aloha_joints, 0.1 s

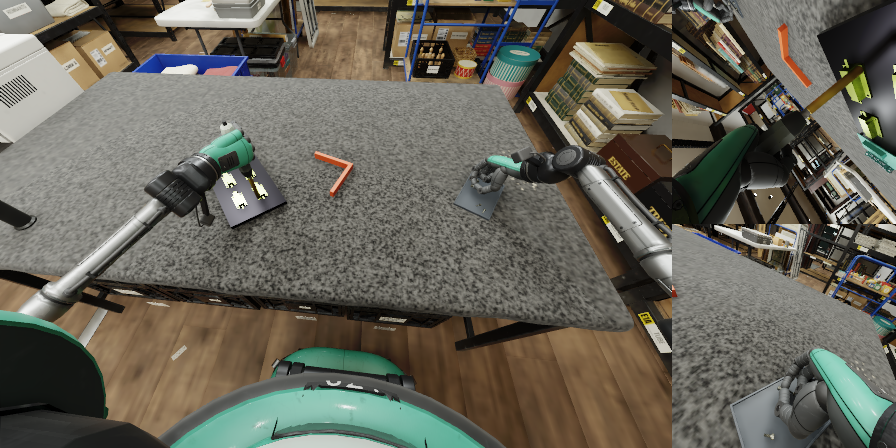R joints 43 45 -31 69 73 -53 -4, 617 -320 20, -4 32 -95, 99 14 0, 0, tips 18 40 105, 19 53 107, 7 45 64, -10 43 57, -21 41 52. L joints 3 51 -10 118 -2 -22 -42, 581 302 174, 90 43 -8, -43 90 12, 0, tips 34 -64 103, 20 -39 66, 6 -38 66, -9 -34 62, -22 -32 59. Torso joints 231. Base. Camera 135 8 510, 55 7 -83, 10 -99 -2
[0.060, 0.888, -0.175, 2.068, -0.029, -0.383, -0.736, 0.00, 0.034, -0.064, 0.103, 0.020, -0.039, 0.066, 0.006, -0.038, 0.066, -0.009, -0.034, 0.062, -0.022, -0.032, 0.059, 0.752, 0.782, -0.539, 1.204, 1.280, -0.917, -0.071, 0.00, 0.018, 0.040, 0.105, 0.019, 0.053, 0.107, 0.007, 0.045, 0.064, -0.010, 0.043, 0.057, -0.021, 0.041, 0.052, 0.231, 0.000, 0.000, 0.000]

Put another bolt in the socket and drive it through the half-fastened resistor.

[0.048, 0.878, -0.163, 2.081, -0.044, -0.387, -0.737, 0.00, 0.034, -0.065, 0.102, 0.021, -0.047, 0.058, 0.006, -0.045, 0.059, -0.010, -0.041, 0.054, -0.023, -0.042, 0.047, 0.728, 0.793, -0.495, 1.247, 1.353, -0.937, -0.046, 0.00, 0.019, 0.044, 0.104, 0.020, 0.050, 0.105, 0.007, 0.045, 0.063, -0.010, 0.043, 0.057, -0.021, 0.042, 0.051, 0.231, 0.000, 0.000, 0.000]
